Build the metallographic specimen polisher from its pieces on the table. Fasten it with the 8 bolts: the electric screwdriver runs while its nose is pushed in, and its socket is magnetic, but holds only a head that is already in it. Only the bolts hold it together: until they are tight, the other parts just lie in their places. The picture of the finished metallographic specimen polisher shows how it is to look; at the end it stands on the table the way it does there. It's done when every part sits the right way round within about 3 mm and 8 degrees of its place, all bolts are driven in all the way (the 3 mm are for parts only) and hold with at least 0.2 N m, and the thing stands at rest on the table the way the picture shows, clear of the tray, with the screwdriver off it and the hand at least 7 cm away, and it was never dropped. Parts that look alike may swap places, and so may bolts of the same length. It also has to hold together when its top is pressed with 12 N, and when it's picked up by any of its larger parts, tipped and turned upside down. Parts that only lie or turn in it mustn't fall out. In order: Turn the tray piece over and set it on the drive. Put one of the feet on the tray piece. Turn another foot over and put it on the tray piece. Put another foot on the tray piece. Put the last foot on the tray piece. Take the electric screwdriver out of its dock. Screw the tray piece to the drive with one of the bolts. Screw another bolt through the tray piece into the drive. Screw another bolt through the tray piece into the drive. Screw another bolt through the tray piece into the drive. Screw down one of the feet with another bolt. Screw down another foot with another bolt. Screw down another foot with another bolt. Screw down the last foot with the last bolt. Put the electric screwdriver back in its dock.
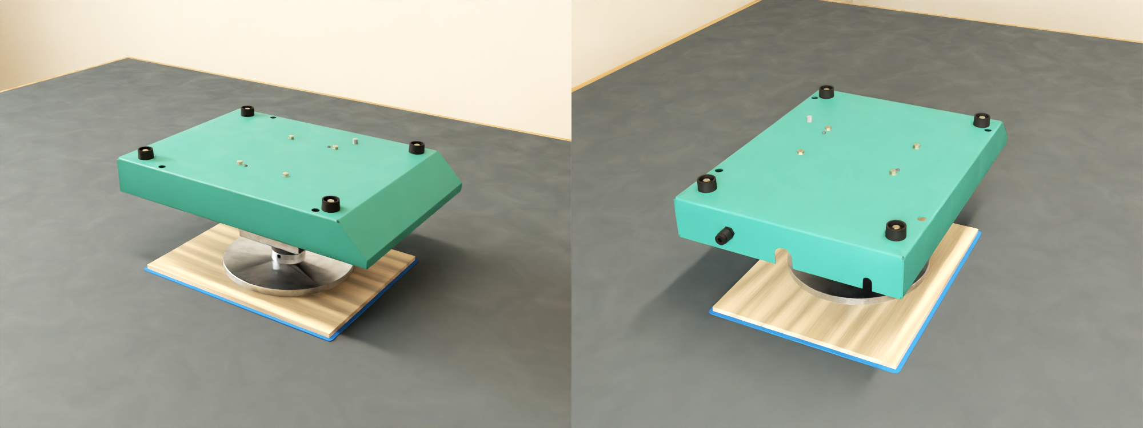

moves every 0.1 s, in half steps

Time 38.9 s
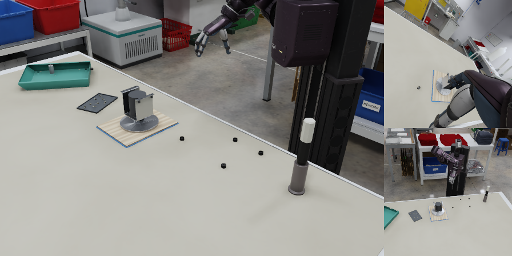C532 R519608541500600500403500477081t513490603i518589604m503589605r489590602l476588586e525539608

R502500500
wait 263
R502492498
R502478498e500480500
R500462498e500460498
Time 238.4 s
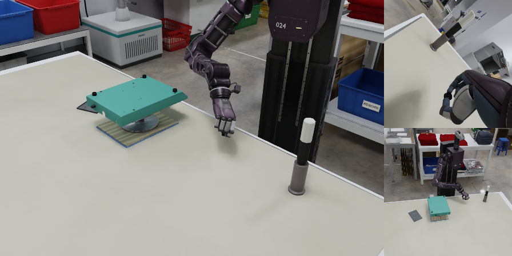C532 R525661500484597480533486407004t514528590i515552591m505537557r491535551l482534546e507629592

R410464500474520500500
R408462500474516500500
R410464502478512498500
R408464502481510494500
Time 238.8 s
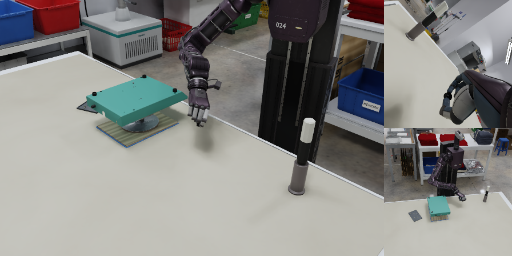C532 R507654500482593467523471407004t514528590i515552591m505537557r491535551l482534546e501624601

R404464505485506491500
R404464509491504491500
R405468511499504490500
R405470513505506489500
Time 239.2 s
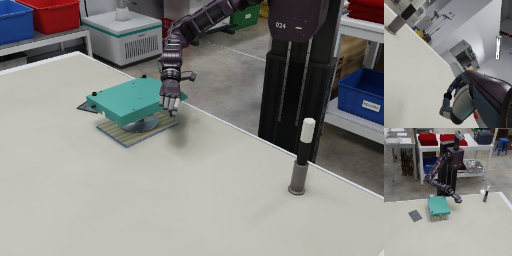C532 R484646502488592462516464408004t514528590i515552591m505537557r491535551l482534546e491612605

R405472515511508489500
R405474519517512486500
R408476522523518486500
R408478524527524488500
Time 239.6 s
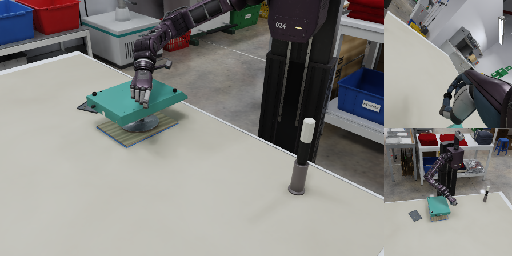C532 R463641507494597476503476403004t514528590i515552591m505537557r491535551l482534546e486603603

R408482524529530487500
R412488524531534489500
R426502523527534491500
R445514517522528494500
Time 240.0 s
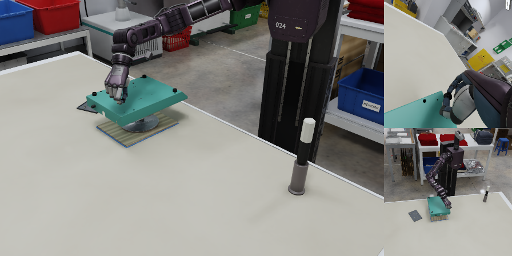C532 R446640513500600496479497402004t514528590i515552591m505537557r491535551l482534546e484598595

R473524509512516499500i501497499
R496526502
R504516502
R504504500
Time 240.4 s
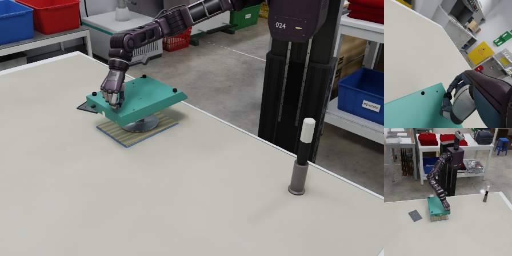C532 R443644513500600500475500403004t514528590i515552591m505537557r491535551l482534546e484599592

hold
hold
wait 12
Rt501502500
hold
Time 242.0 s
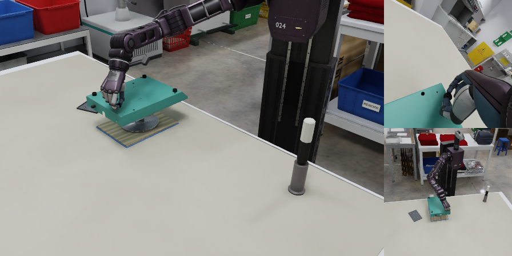C532 R444644513500600500475500403004t514528590i515552591m505537557r491535551l482534546e484599592

Rt501502499
hold
Ri500498499
hold
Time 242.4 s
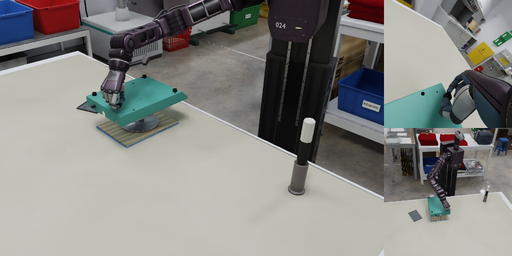C532 R444644513500600500475500403004t515528590i515552591m505537557r491535551l482534546e484599592

hold
hold
hold
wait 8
R510500495
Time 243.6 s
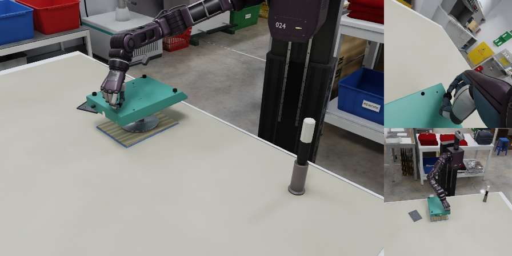C532 R444644513500600500475500403004t515528590i515552591m505537557r491535551l482534546e484599592

R519502488
R523508488
R519512490
R513512493
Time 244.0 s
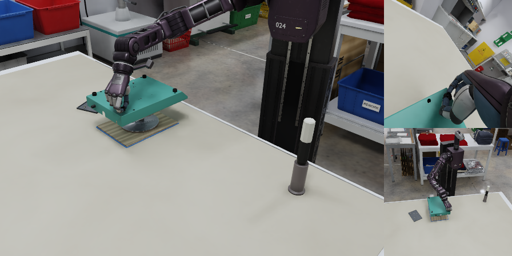C532 R447646510500600500475500403004t515528590i515552591m505537557r491535551l482534546e485600591

R506512497
R502510502
hold
Rt499502500
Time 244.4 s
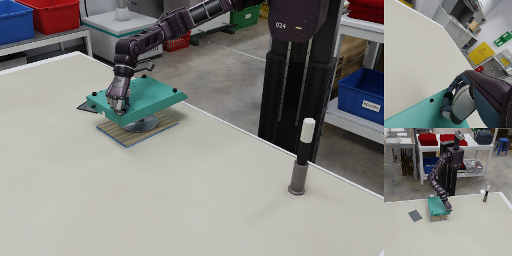C532 R448648510500600500475500403004t515527590i515552591m505537557r491535551l482534546e485601591

hold
Ri500497499
Rt500502499
hold
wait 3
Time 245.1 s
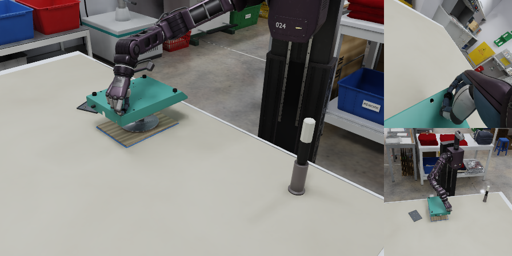C532 R448648510500600500475500403004t514527590i515552591m505537557r491535551l482534546e485601591

R506498503
hold
hold
Rt500501499i500499499
Rt500501500i500499500
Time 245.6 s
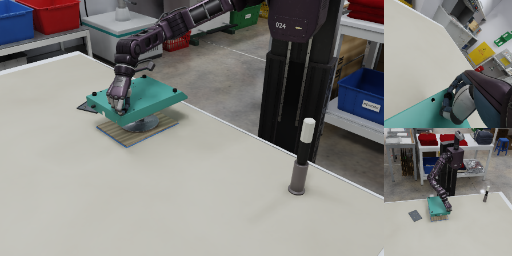C532 R448648511500600500475500403005t514527590i515552591m505537557r491535551l482534546e485601592

Rt500498500i500502500
Rt500496500i500504500
Rt499493500i499507500m500500501r500500501l500500501
Rt500494500m500500503r500500502l500499502
Rm500500504l500499503
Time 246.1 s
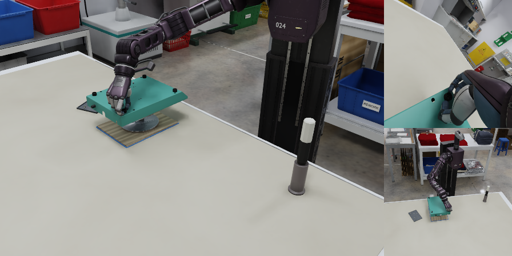C532 R448648511500600500475500403014t514521590i514558591m505537558r491535552l482534547e485601592

Rr500500502l501499502
Ri500501500m500500502
Rr500500502l500500501
Rm500500501l500500501
Rl500500501
Rr500499501
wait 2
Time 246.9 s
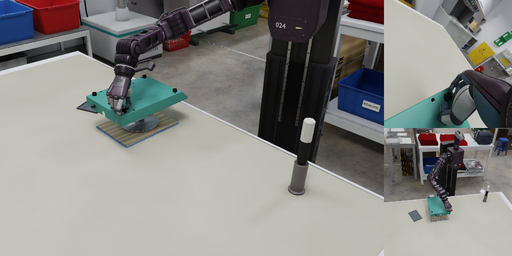C532 R448648511500600500475500403016t514520590i514560591m505537562r491534555l482533550e485601592

hold
hold
hold
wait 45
R502492502
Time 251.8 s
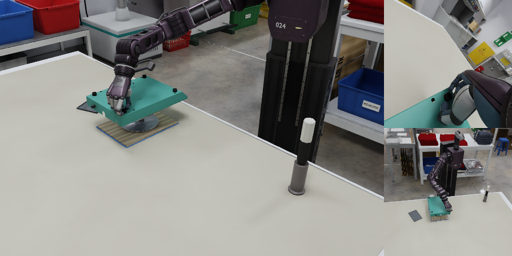C532 R448648511500600500475500403016t514520590i514560591m505537562r491534555l482533550e485601592

R502476502
R502464500
R504460500
R504468500
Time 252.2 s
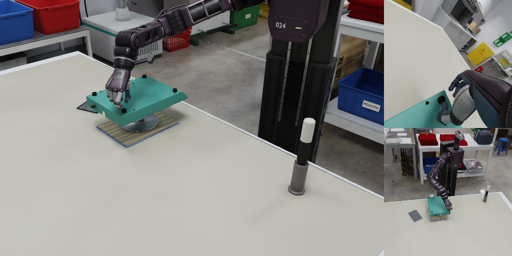C532 R448641511500600500475500403016t514520590i514560591m505537562r491534555l482533550e484599592

R504482500
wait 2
R502498502
hold
Rt500499502i500502504m500500502
Rt500492509i500510511m499501514r500499507l501499503
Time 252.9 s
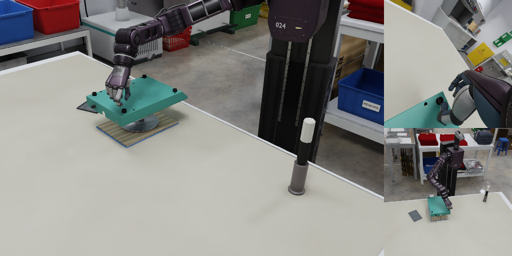C532 R448640511500600500475500403017t514519591i514560592m505537563r491534555l482533550e484598593

Rt501481513i501521513m498517533r499506530l501499517
Rt500474510i503523508m498538539r497528544l498515536
Rt499479504i504517502m499546527r498555536l494545535
Rt498489500i503508499m500536509r499544517l492552518
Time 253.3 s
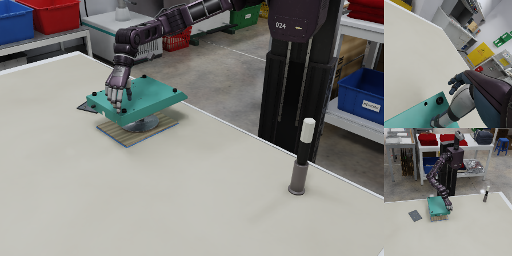C532 R448640511500600500475500403063t514497604i516584605m503561602r490548595l482538579e484598593

Rt499495499m500520500r501528502l496535501
Rr500512498l500516495
Rt500499500
Rr500503499l500505498
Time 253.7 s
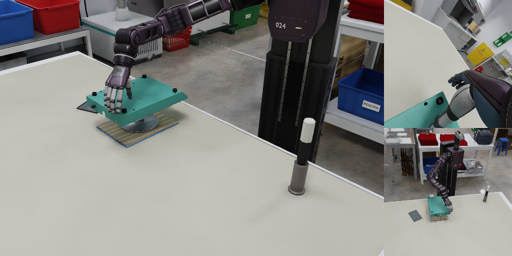C532 R448640511500600500475500403081t513489603i518589604m503590605r489589602l477586587e484598593

hold
hold
hold
hold
Rl500502499
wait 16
R506498499
R520498494498492504500
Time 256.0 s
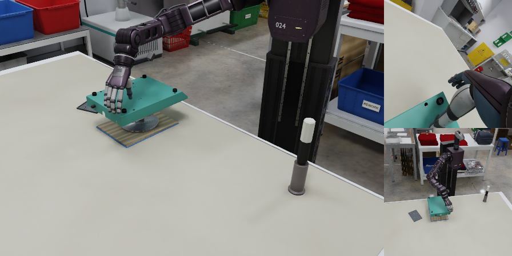C532 R449640511500600500475500403081t513489603i518589604m503590605r489590602l476588586e484598593

R537496489497480512500
R559496483496470520500
R576500477494462525500
R590504472491454529500
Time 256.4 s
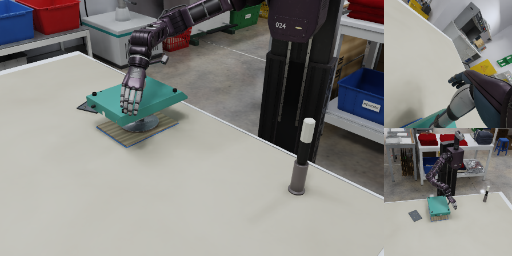C532 R461640506484599494500494400081t513489603i518589604m503590605r489590602l476588586e484600595

R596508469489450531500
R595508467487450531500
R597508465485450532500
R597508465485452530500
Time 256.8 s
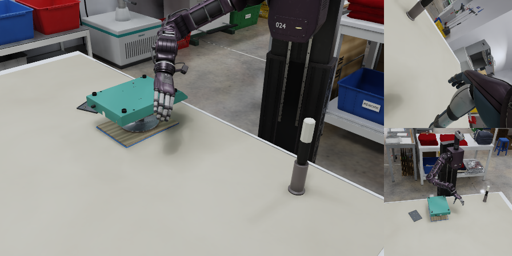C532 R481641498467591475538489408081t513489603i518589604m503590605r489590602l476588586e486604596

R597508467483452530500
R597508467482454528500
R595508467480456526500
R595506467480456526500
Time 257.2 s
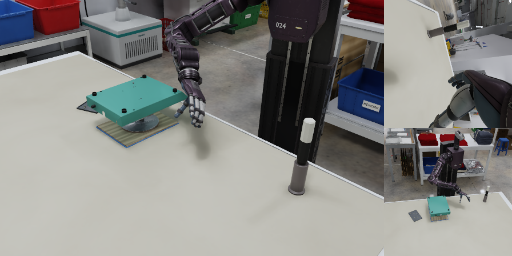C532 R499643491461580454565488425081t513489603i518589604m503590605r489590602l476588586e489609593

R594506471478458526500
R594506471476460524500
R598506471476460522500
R596506473476460520500
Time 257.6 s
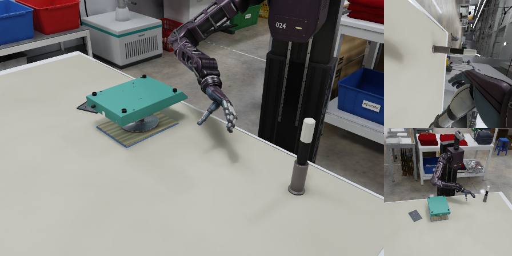C532 R522643483467561428588493454081t513489603i518589604m503590605r489590602l476588586e493614588

R596508473476462520500
R596506475474464518500
R598506475474464518500
R596506477473464516500
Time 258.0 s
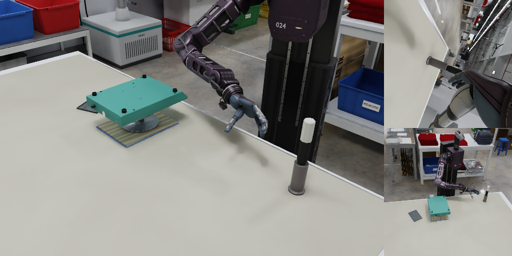C532 R542644477482541411598500480081t513489603i518589604m503590605r489590602l476588586e498617580

R595506479471464515500
R595508481469466515500
R593508482469466513500
R587510484473470510500
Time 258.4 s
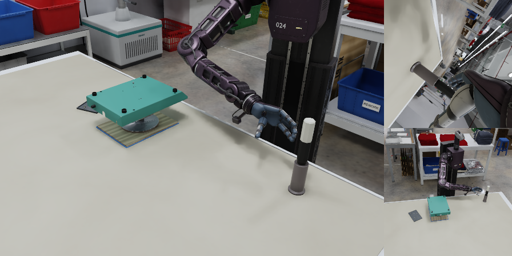C532 R560645473500521402600507501081t513489603i518589604m503590605r489590602l476588586e502616568

R575514487477476508500
R558512493482482506500
R540508496488486503500
R520504498
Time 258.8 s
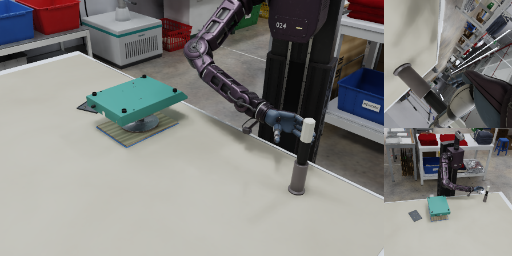C532 R573647471513508401598513514081t513489603i518589604m503590605r489590602l476588586e507616560

hold
R502500500500500500500
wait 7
R504500496
R504500482
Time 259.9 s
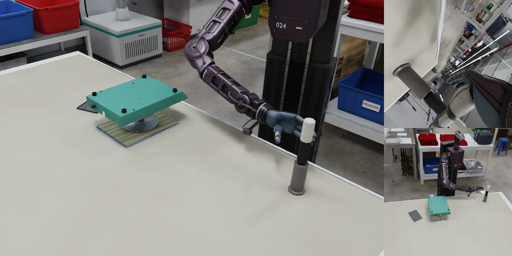C532 R574647471514507401598513515081t513489603i518589604m503590605r489590602l476588586e508616559

R509502465
R511506447
R514508434500500502500
R514508432
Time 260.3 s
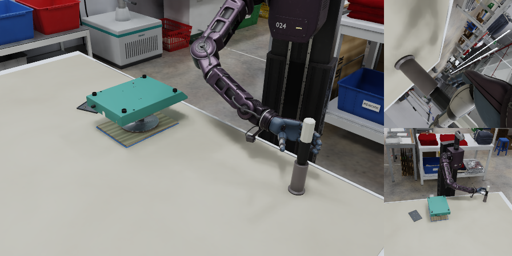C532 R575648462514507401598513515081t513489603i518589604m503590605r489590602l476588586e514613550

R514508434
R513504447
R510502457
R507500467
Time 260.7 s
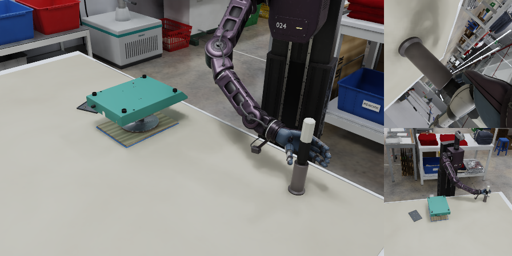C532 R578650448514507401598513515081t513489603i518589604m503590605r489590602l476588586e524609539

R506498477
R503498490
hold
hold
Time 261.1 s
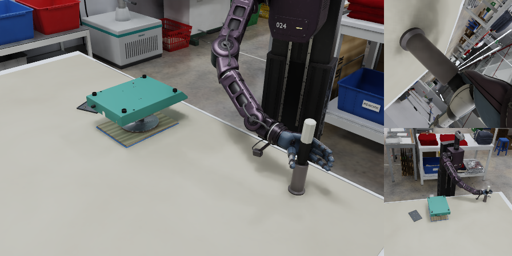C532 R579650445514507401598514515081t513489603i518589604m503590605r489590602l476588586e528608537

hold
Ri500498501
Rt502505502i500490503m500496500r500499500
Rt508524503i500462497m501478498r500486501l500496502
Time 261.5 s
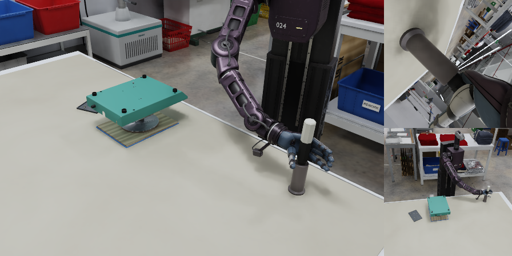C532 R579650445514507401598514515079t514492604i518582606m503587605r490589602l476588586e528608537

Rt512546497i499446475m501449476r501453490l502474506
Rt511552487i499460452m501451458r502443464l505448492
R502500500t508537484i499485456m500472456r502460452l506449465
Rt503518487i500501476m500493475r501488460l509475455
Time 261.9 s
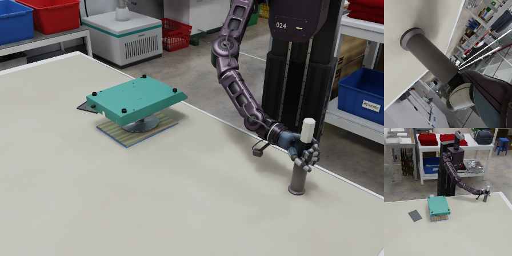C532 R578650444514507401598514515000t527546594i517532563m504534565r492530563l484532567e528608537

Rt502511490i500502491m500499487l501495471
Rt501508492i501503492m501501489r500502489l499502484
Rt501506494i501503491m501502489r500503488l499504485
R503496506t501504497i501504491m501502488r500504487l499505485
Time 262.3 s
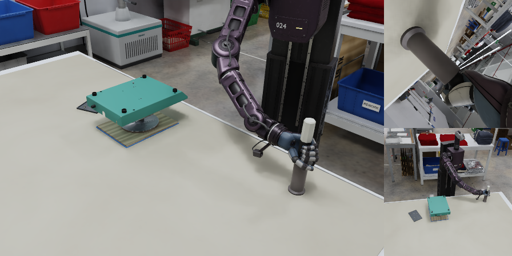C532 R579650444514507401598514515000t529553586i517532561m505532562r492528559l482528558e528607537

R503484506t500503498i500504490m500503488l498506484
R503468506i500505489m500504489r500506487l498507484
R502450504t500504498m500505488r499507487l498508483
R500438502i501506489m500505487l498508485
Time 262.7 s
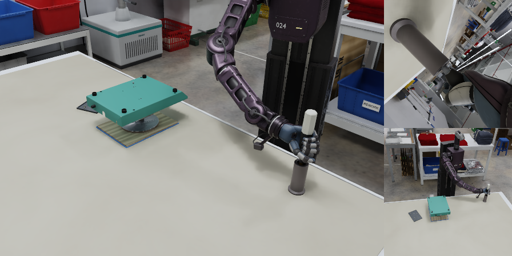C532 R579642445514507401598514515000t529553586i517532560m505531561r492528558l483527557e524605537

R502432500t500505498i501507488m500506487r499508486l498508483
R502428500m500506486r499508485l498508484
R502432502t499505497m500507486r499509485l498508483
R502436502
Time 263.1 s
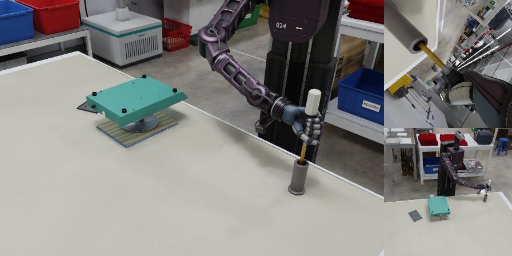C532 R579630445514507401598514515000t530554586i517532560m505531560r492528558l483527556e518598537

R502450500m500507486r499509485l498508482
R502464500i501506488l498508483
R502480502m500507485l498508482
Rt498505497i501506487r499509484
